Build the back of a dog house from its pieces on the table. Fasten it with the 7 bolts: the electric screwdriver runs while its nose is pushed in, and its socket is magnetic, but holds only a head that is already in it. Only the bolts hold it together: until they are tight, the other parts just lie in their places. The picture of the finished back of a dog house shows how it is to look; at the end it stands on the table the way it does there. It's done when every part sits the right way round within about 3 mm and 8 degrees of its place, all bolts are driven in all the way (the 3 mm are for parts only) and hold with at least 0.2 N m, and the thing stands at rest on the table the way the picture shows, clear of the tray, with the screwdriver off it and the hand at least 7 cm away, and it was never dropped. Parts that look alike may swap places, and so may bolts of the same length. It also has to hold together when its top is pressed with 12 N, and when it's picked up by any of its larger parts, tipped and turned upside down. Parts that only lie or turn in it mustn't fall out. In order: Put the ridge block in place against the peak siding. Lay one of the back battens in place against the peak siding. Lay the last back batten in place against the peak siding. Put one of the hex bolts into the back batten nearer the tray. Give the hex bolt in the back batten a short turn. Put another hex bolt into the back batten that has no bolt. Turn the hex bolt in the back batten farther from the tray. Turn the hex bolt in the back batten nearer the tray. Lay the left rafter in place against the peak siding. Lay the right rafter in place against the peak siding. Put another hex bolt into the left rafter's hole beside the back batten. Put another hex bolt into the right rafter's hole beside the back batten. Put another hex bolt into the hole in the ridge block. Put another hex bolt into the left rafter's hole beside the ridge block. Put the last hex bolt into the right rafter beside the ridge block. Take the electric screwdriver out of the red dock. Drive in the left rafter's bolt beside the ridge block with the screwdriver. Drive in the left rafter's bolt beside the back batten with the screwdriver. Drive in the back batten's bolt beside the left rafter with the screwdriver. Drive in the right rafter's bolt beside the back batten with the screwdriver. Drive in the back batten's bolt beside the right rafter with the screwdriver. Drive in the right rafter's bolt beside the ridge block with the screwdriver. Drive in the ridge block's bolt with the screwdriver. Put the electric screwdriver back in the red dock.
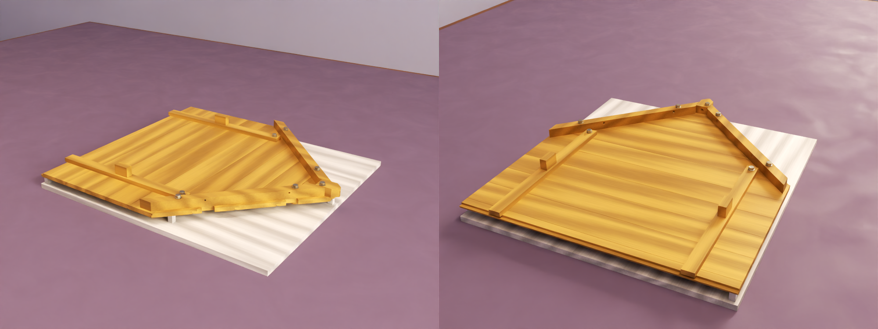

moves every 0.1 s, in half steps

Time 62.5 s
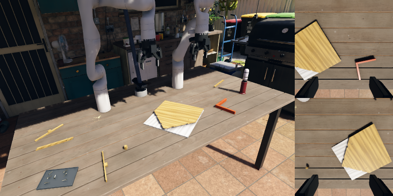C528 R501579487500600500589500546086e427488510 L579581519500600500588500548085e604497594

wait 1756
R500500500500500500460
R498502498500502500460
R498504496498504502460
R495510489496510504460
R492518483493516505480
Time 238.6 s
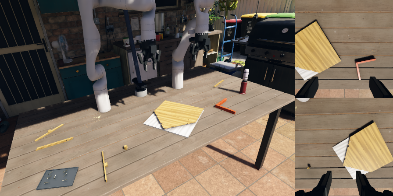C528 R501580486499600498591502542045e427488510 L579581519500600500588500548085e604497594

R485530472491522507500
R484536466487528509500
R482538464487532509500
R482538464487534511500
R482538462485534510500
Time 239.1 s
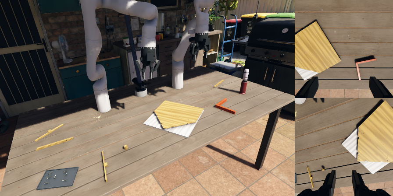C528 R497588477491599490597511519030e432490507 L579581519500600500588500548085e604497594

R482540462485532510500
R480538462485532510500
R480540464485532510500
R480540464485532508500
R480540464487534511500
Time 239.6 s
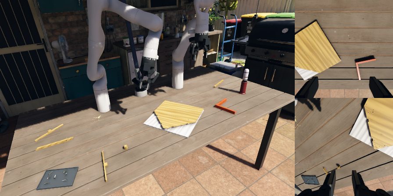C528 R492601466475595482596522483030e442493503 L579581519500600500588500548085e604497594

R480538462487534511500
R482538462485532510500
R482538464485532510500
R480538464485532510500
R480540462485532510500
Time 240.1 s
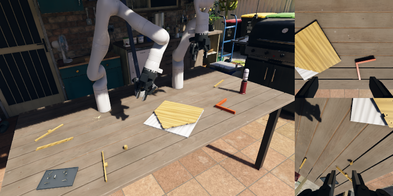C528 R487610456461590480585526454030e455499497 L579581519500600500588500548085e604497594

R482540462485532510500
R480540464487534509500
R480540464487534509500
R480540464485532510500
R482538466485532510500
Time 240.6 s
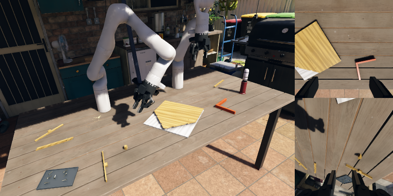C528 R481622444446582483561525425030e468509490 L579581519500600500588500548085e604497594

R484538464485532510500
R480538464487532511500
R480540464487532511500
R480538464485534510500
R480540466487534511500
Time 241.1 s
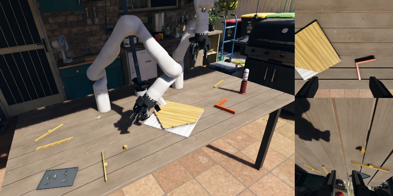C528 R476633434434575492532518407030e480523481 L579581519500600500588500548085e604497594

R482540464487532509500e536562466
R482540464487532509500
R482540466485532510500
R480540464485534510500
R482540466487532511500
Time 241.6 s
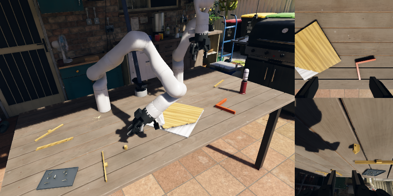C528 R470643424427568504501507400030e487541470 L579581519500600500588500548085e604497594

R483536468489528509500
R487534474489524507500
R490528481491518505500
R493524489496510504500
R498516496
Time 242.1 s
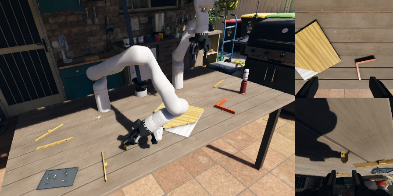C528 R467651418425564513481498402030e489555461 L579581519500600500588500548085e604497594

R500512498
hold
R500502500500500500500
R500500500
hold
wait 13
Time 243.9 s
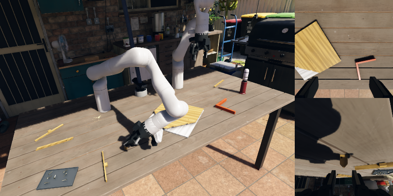C528 R467653417424564514480498402030e489556461 L579581519500600500588500548085e604497594

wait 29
R500504500
R498508500
R498514502
R498518502500502500500
R498524502
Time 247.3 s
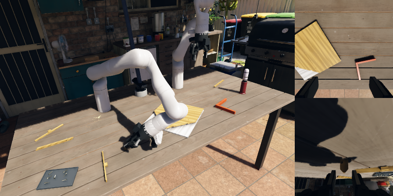C528 R466656417425564514480498402030e489558460 L579581519500600500588500548085e604497594

R498524500
R500520500
R502512498
R502508500
R500504500
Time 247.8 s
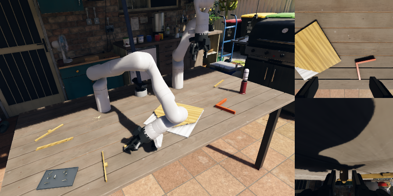C528 R466660417424564515479498402030e490561459 L579581519500600500588500548085e604497594

hold
R500500500500500500470
hold
hold
hold
hold
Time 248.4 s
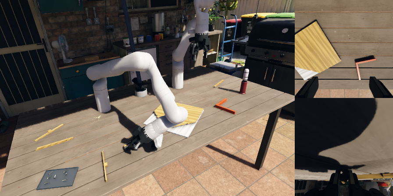C528 R466660417425564515479498402015e490561459 L579581519500600500588500548085e604497594

hold
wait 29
R500494500
R500488500
R500474500
R500462500500500498500
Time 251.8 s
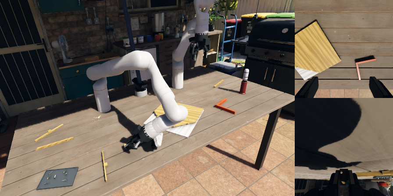C528 R466658417424564515479498402015e490559460 L579581519500600500588500548085e604497594

R506458503503496494500
R509466507505494490500
R517482514508490485500
R526492517510486479500
R532498520511484473500
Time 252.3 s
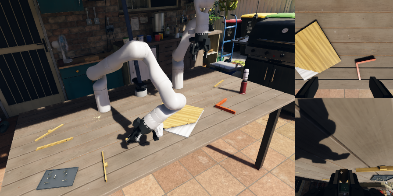C528 R470651420431572513487505401015e486547463 L579581519500600500588500548085e604497594

R534498520511484471500
R534496520513482469500
R536496522514482467500
R534498522514482467500
R534496522513482469500
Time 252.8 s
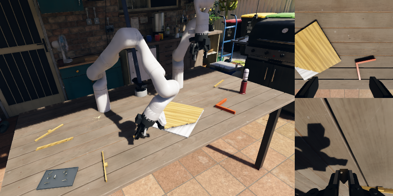C528 R480650426452587512508518402015e476532465 L579581519500600500588500548085e604497594

R534496524513482469500
R534496524513482469500
R534496522513482469500
R534496524513482469500
R534496524514482467500
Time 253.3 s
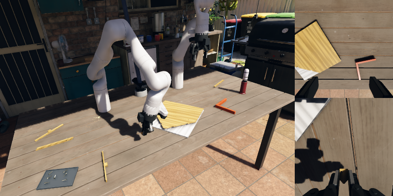C528 R490649433475595517531524408015e464523463 L579581519500600500588500548085e604497594

R534496524514482467500
R534496522515482469500
R534494522513480469500
R534496524513482469500
R534496524513482469500e460502476
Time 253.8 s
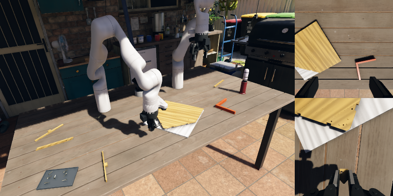C528 R499648439496597525552524418015e452520458 L579581519500600500588500548085e604497594

R534496524515482469500
R534498524515482469500
R534498524515482469500
R534498524515482469500
R534496524513482469500
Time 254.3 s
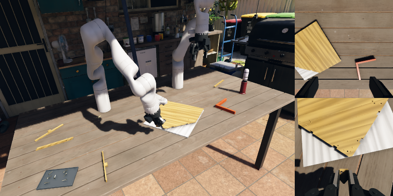C528 R508646446517591539571516431015e442524449 L579581519500600500588500548085e604497594

R532494523513482469500
R530494521513482471500
R526498517513484475500
R521506514510490481500
R511518509505494487500
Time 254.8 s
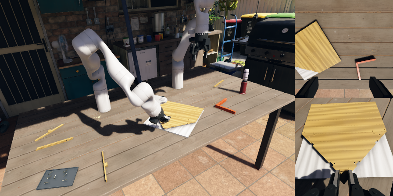C528 R517645452532578553584503445015e435533439 L579581519500600500588500548085e604497594

R506524505
R502528502
R500524502
R498520502
R500512500500500500500
